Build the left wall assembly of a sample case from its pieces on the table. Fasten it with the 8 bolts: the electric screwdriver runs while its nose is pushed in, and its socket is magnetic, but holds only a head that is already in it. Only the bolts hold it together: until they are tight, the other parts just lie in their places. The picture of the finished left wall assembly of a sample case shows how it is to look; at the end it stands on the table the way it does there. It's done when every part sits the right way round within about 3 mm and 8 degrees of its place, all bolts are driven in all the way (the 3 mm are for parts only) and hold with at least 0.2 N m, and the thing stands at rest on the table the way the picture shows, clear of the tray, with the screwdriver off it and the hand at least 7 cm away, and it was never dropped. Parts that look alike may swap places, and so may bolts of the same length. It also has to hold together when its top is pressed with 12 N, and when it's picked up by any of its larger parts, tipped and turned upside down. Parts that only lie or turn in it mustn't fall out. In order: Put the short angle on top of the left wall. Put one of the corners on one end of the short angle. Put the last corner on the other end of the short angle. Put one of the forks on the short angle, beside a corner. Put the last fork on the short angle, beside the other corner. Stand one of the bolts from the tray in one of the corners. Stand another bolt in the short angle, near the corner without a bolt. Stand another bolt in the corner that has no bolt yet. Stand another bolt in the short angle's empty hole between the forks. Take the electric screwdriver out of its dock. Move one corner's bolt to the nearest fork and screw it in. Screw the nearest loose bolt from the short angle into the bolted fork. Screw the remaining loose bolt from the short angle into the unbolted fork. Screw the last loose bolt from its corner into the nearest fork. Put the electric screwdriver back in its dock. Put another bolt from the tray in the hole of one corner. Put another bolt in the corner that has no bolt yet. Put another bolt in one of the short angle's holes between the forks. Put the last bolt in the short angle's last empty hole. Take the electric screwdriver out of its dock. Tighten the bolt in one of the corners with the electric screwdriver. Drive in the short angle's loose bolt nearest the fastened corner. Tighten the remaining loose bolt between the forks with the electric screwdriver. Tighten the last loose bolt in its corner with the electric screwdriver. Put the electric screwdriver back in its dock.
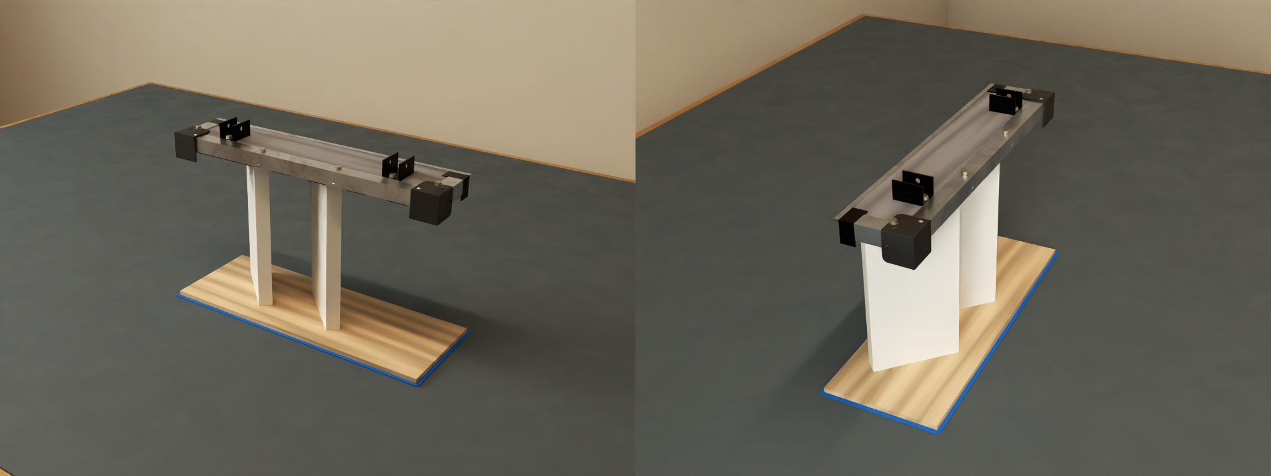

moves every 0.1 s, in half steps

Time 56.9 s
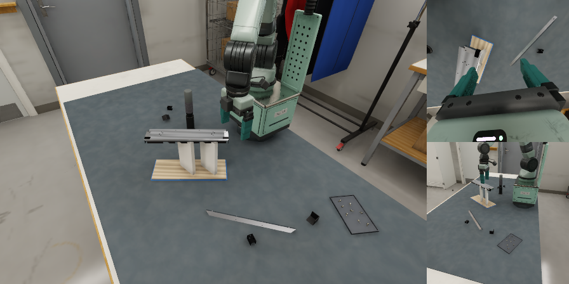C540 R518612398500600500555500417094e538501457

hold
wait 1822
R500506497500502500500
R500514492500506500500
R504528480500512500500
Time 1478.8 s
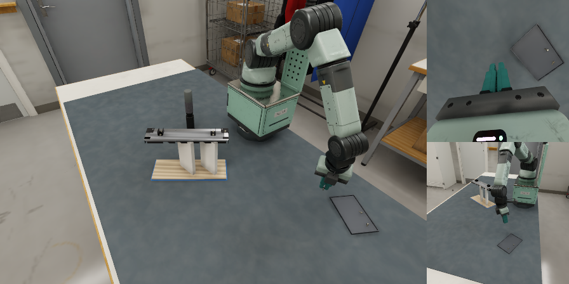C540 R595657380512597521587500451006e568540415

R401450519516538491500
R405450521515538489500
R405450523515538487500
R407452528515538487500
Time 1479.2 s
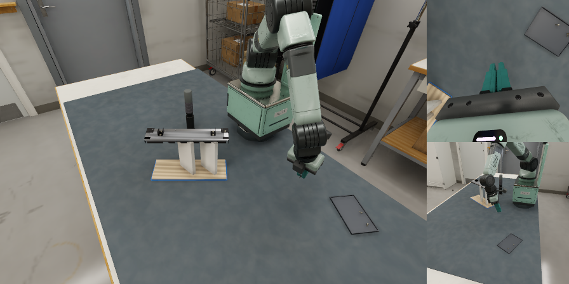C540 R575647384526593526571500430006e549531419

R409456528514540485500
R411454529514542485500
R408452532512544484500
R406452531509546481500
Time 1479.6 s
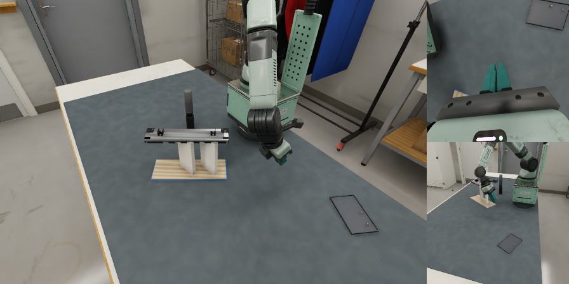C540 R556637390544587523546500411006e532524427

R408456532510548478500
R411458529508548476500
R408460529505550476500
R407464528503552476500
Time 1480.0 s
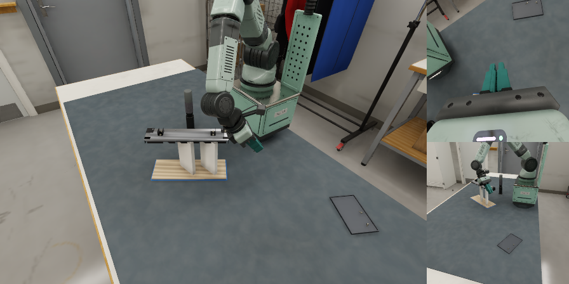C540 R537629396563577507512499401006e516519439

R405468523503552476500
R403470520500550476500
R398472519497552476500
R396474516494552476500
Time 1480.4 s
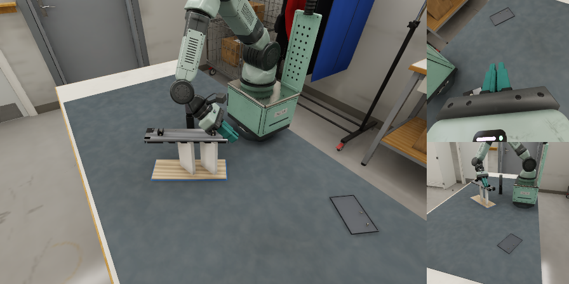C540 R517622400573565481474500403006e503519451

R392478514491552475500
R389482511488550478500
R385486512487552479500
R385488515487550479500
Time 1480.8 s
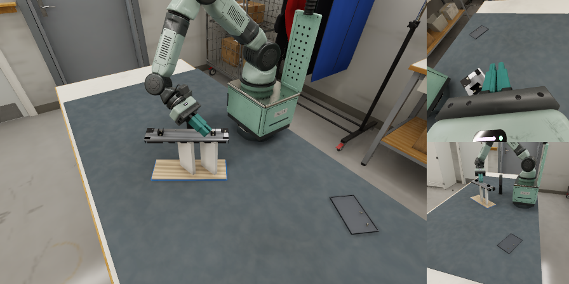C540 R494619403570551450442500419006e491522462

R386490520485548481500
R385494525484548485500
R388498528484546488500
R388500531484544488500
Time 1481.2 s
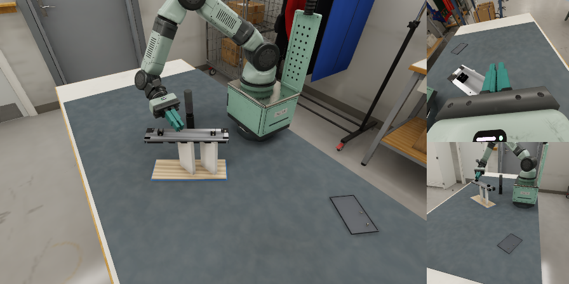C540 R470618408554537424418500442006e481528473

R389504535482542489500
R390508542482542492500
R394510547483540493500
R410514543486534494500
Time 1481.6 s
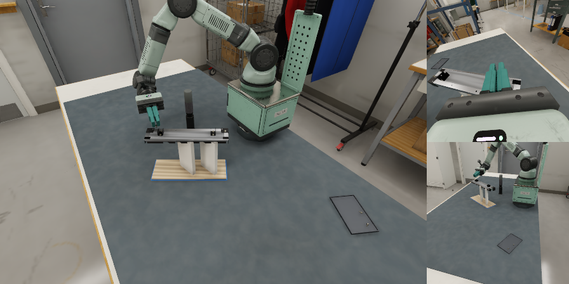C540 R448619416532524408406500467006e473536485

R436520531489524497500
R462526518493516498500
R484526509
R496520504
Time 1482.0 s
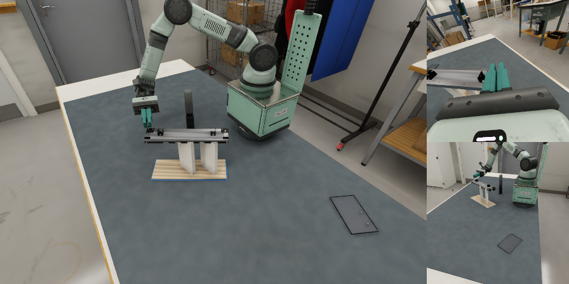C540 R441624420523519405403500477006e469543490

R500514500
R500508500
hold
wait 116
R500502500
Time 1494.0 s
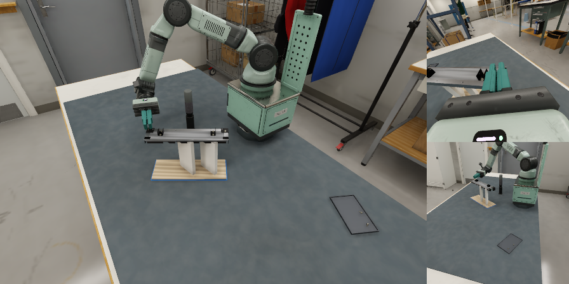C540 R441625420523520405403500476006e468544489

hold
R501504501
R501504501
hold
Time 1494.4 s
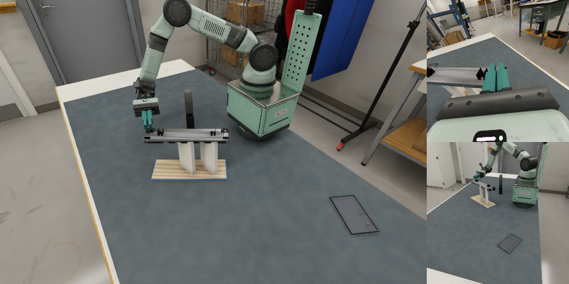C540 R441626420523520405403500476006e468545490

R500502500
R500502500
R500504500
R499504499
